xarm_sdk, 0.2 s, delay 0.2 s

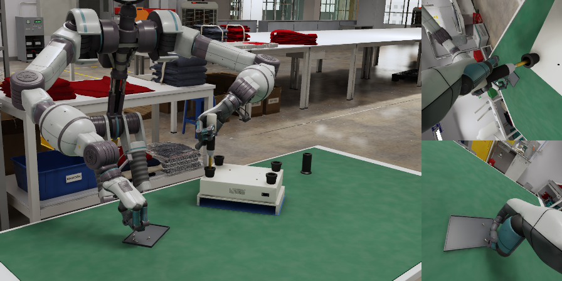R 914 -281 32, -2 7 -100, 96 26 0, 0, tips 24 49 133, 28 66 135, 9 55 85. L 798 37 252, 77 -44 -46, 57 80 19, 0, tips 84 -118 98, 31 -52 100, 7 -52 91. Base. Camera 2296 -789 715, -84 47 -26, 48 88 3
right.set_servo_cartesian([914.1, -280.6, 31.6, 179.9, -4.0, 105.3])
right.set_gripper_position(0)
right.move_thumb(24.3, 49.4, 132.7)
right.move_index(27.7, 65.9, 135.0)
right.move_middle(9.0, 54.9, 85.2)
left.set_servo_cartesian([797.8, 37.4, 252.0, 157.4, 60.4, 124.8])
left.set_gripper_position(0)
left.move_thumb(84.2, -118.0, 97.7)
left.move_index(31.5, -51.7, 100.3)
left.move_middle(6.6, -52.1, 90.5)
base.move(0.0, 0.0, 0.0)

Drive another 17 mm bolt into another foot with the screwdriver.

right.set_servo_cartesian([914.6, -280.6, 31.0, 180.0, -4.0, 105.3])
right.set_gripper_position(4)
right.move_thumb(24.8, 51.1, 131.9)
right.move_index(27.6, 64.5, 134.2)
right.move_middle(8.9, 54.4, 85.5)
left.set_servo_cartesian([798.9, 37.2, 247.4, 156.6, 61.5, 124.1])
left.move_thumb(82.9, -118.3, 98.4)
left.move_index(31.5, -51.6, 94.1)
left.move_middle(7.2, -54.0, 84.9)
base.move(0.0, -0.1, 0.0)
